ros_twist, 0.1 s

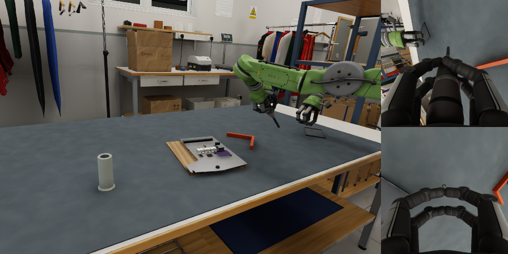R 555 -99 70, -1 42 -91, 3 91 42, 0, tips 18 -6 130, 18 7 130, -18 6 130, -18 -6 130. L 554 174 180, 10 -74 -67, -1 67 -74, 0, tips 22 3 141, 18 -9 143, -18 -8 143, -18 18 146. Base. Camera -129 990 404, 81 -50 -31, -51 -86 6

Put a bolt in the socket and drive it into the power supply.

right_twist: {linear: {x: 0.003, y: 0.126, z: 0.000}, angular: {x: 0.33, y: 0.80, z: -1.45}}
right_gripper: {position: 0.000}
right_thumb: {thumb_x: 0.000, thumb_y: 0.000, thumb_z: 0.000}
right_index: {index_x: 0.000, index_y: 0.000, index_z: 0.000}
right_middle: {middle_x: 0.000, middle_y: 0.000, middle_z: 0.000}
right_ring: {ring_x: 0.000, ring_y: 0.000, ring_z: 0.000}
left_twist: {linear: {x: 0.000, y: 0.000, z: 0.000}, angular: {x: 0.00, y: 0.00, z: 0.00}}
left_gripper: {position: 0.000}
left_thumb: {thumb_x: 0.000, thumb_y: 0.000, thumb_z: 0.000}
left_index: {index_x: 0.000, index_y: 0.000, index_z: 0.000}
left_middle: {middle_x: 0.000, middle_y: 0.000, middle_z: 0.000}
left_ring: {ring_x: 0.000, ring_y: 0.000, ring_z: 0.000}
cmd_vel: {linear: {x: 0.000, y: 0.000}, angular: {z: 0.00}}
